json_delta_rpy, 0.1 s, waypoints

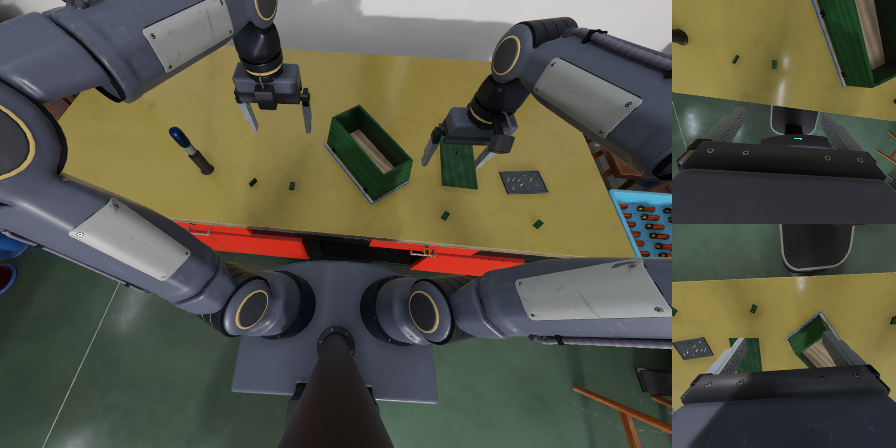R 373 -244 1057, 0 0 -100, 0 100 0, 110. L 421 144 1095, 1 0 -100, 0 -100 0, 110. Base. Camera 30 2 1469, 39 2 -92, 5 -100 0

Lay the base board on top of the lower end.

{"right": {"position": {"x": 0.0, "y": 0.7, "z": 0.1}, "rotation": {"roll": -0.1, "pitch": 0.0, "yaw": 0.0}}, "left": {"position": {"x": 0.0, "y": 0.6, "z": 0.2}, "rotation": {"roll": -0.1, "pitch": 0.0, "yaw": 0.0}}, "base": {"forward": -0.7, "left": -3.1, "turn_left": 10.6}}
